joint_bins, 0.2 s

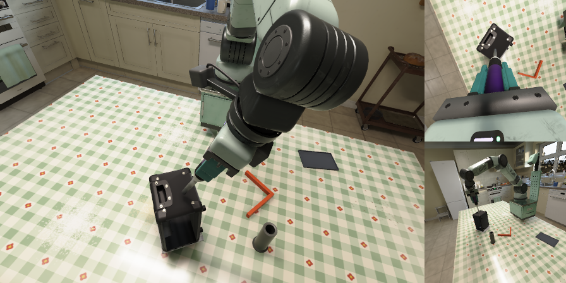R joints -9 39 10 71 -25 84 -60, 535 32 365, -10 -36 -93, -99 15 5, 30. Camera 764 76 651, -70 -14 -70, -28 95 9

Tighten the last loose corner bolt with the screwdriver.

155 107 133 155 144 103 109 0
